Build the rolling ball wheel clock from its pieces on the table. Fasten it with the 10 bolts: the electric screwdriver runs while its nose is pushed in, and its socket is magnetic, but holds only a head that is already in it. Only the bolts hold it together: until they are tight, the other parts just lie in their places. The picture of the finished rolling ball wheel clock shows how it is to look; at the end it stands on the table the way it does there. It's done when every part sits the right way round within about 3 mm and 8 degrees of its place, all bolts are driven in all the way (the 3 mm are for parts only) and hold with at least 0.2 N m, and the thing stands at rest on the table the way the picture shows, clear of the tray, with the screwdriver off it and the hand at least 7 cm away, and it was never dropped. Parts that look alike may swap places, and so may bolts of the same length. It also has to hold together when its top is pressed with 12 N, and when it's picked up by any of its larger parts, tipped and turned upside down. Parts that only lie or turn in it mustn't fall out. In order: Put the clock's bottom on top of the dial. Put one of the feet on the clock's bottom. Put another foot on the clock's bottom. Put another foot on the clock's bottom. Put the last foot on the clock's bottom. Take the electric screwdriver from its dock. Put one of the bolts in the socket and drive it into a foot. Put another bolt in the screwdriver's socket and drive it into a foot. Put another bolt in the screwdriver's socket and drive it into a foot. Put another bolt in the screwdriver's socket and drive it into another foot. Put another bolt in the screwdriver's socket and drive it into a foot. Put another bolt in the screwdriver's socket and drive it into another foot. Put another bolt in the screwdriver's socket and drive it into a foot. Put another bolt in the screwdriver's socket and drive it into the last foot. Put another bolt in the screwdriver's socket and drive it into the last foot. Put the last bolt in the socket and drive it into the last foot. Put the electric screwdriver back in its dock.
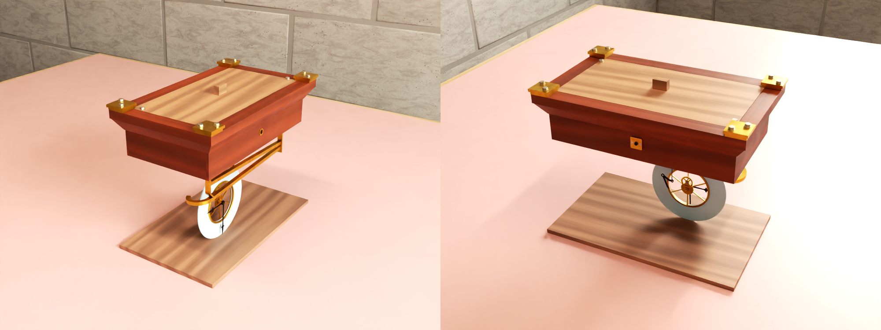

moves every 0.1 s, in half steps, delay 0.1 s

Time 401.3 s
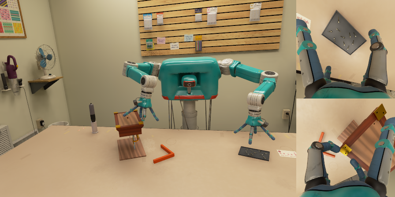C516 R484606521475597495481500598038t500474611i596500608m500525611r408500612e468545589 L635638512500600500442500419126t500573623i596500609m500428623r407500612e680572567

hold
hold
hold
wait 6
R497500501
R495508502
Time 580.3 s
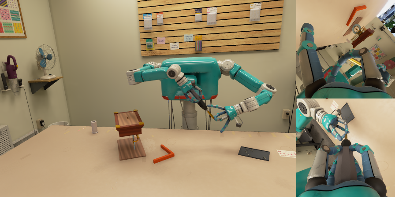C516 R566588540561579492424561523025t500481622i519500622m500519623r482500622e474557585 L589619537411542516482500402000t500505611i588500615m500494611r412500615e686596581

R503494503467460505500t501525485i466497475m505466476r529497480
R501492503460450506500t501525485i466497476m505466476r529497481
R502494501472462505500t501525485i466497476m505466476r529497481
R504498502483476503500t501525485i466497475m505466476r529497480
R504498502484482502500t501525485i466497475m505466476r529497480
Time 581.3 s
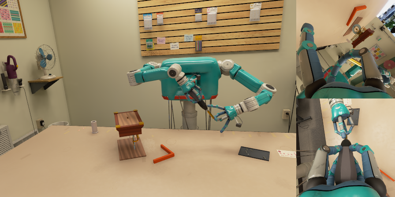C516 R566588540560580492423555468025t500481622i519500622m500519623r482500622e475558585 L589619537411542516482500402000t500505611i588500615m500494611r412500615e686596581

R489482504t501525485i466497475m505466476r529497480
R489480506t501525485i466497475m505466476r529497480 Lm500501499
R487482505t501525485i466497475m505466476r529497480
R490484502t501524485i466497475m505466476r529497480 L499498502
R495490502t501524485i466497475m505466476r529497480
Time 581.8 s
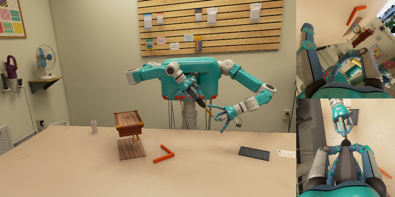C516 R563584541560580491423555468025t500481622i519500622m500519623r482500622e472556586 L589619537411542516482500402000t500505611i588500615m500495610r412500615e686596581

Rt501525485i466497475m505466476r529497480
Rt501525485i466497476m505466476r529497481
R501494503t501525485i466497476m505466476r529497481
Rt501524485i466497475m505466476r529497480
Rt501525485i466497475m505466476r529497480
Rt501525485i466497475m505466476r529497480
Rt501525485i466497475m505466476r529497480
Rt501524485i466497475m505466476r529497480
Rt501524485i466497475m505466476r529497480
Rt501525485i466497475m505466476r529497480
Rt501525484i466497475m505466476r529497480
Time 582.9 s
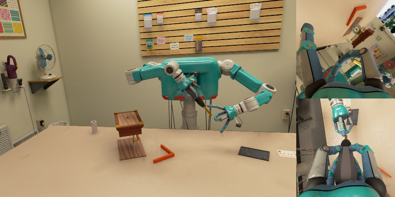C516 R562584541560580491423555468025t500481622i519500622m500519623r482500622e472556586 L589619537411542516482500402000t500505611i588500615m500495610r412500615e686596581

Rt501525485i466497475m505466476r529497480
Rt501524485i466497475m505466476r529497480
Rt501524485i466497475m505466476r529497480
Rt501525485i466497475m505466476r529497480
Rt501525484i466497475m505466476r529497480
Rt501525485i466497475m505466476r529497480
Rt501524485i466497475m505466476r529497480
Rt501524485i466497475m505466476r529497480
Rt501525485i466497475m505466476r529497480
Rt501525484i466497475m505466476r529497480
Rt501525485i466497475m505466476r529497480
Rt501524485i466497475m505466476r529497480
R493488506t501524485i466497475m505466476r529497480 L507498503
R485478509t501525485i466497475m505466476r529497480 L514498502
R474464510500500500500t501525484i466497475m505466476r529497480 L522498499496500498500
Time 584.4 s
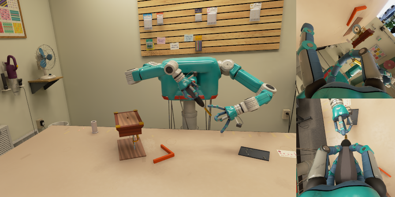C516 R561582541560580491423555468025t500481622i519500622m500519623r482500622e471555587 L590619537411542516482500402000t500505611i588500615m500495610r412500615e687596582

R461456513t501525485i466497475m505466476r529497480 L531500494493504497500
R447452516503502503500t501524485i466497475m505466476r529497480 L540506489484510491500t500501500i501500499m500499500r498500499
R435452519506506507500t501524485i466497475m505466476r529497480 L545510483473514486500t500507501i505500497m500493501r496500498
R426460524508508508500t501525485i466497475m505466476r529497480 L544514476462522481500t500512501i507500495m500489501r494500496
R421468526509510510500t501525484i466497475m505466476r529497480 L542520470454530475500i506500495m500489501r494500495
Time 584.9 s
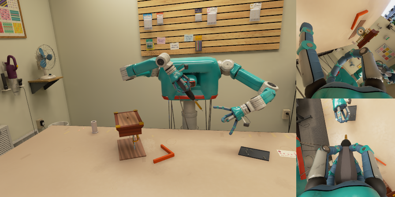C516 R545571546556582492419552473025t500481622i519500622m500519623r482500622e461549593 L601623532418554516470483406007t500510611i593500612m500490610r408500612e689592581

R413476525510512513500t501525485i466497475m505466476r529497480 L538520469451534472500t500507500i504500497
R408480525510512513500t501525485i466497475m505466476r529497480 L538520469453536473500r497500497
R406480529511514514500t501525485i466497475m505466476r529497480 L541520466454540471500i503500497
R410480530511514516500t501524485i466497475m505466476r529497480 L540520465456542470500i501500499
R411478528509514515500t501525485i466497475m505466476r529497480 L537522462461546470500
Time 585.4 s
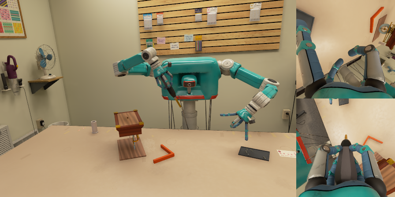C516 R520567552544590494410543489025t500481622i519500622m500519623r482500622e448543604 L613630522442581512432461438021t500517611i596500609m500483611r407500612e686584575

R412474527509514515500t501525485i466497476m505466476r529497481 L534524463464548469500
R409478528509514515500t501525485i466497476m505466476r529497481 L534524467468550468500
R410484530507514514500t501525485i466497475m505466476r529497480 L536524472471552467500
R410490535507514514500t501524485i466497475m505466476r529497480e469482554 L539524471473554466500
R408492536507514514500t501525485i466497475m505466476r529497480 L536522468478554466500
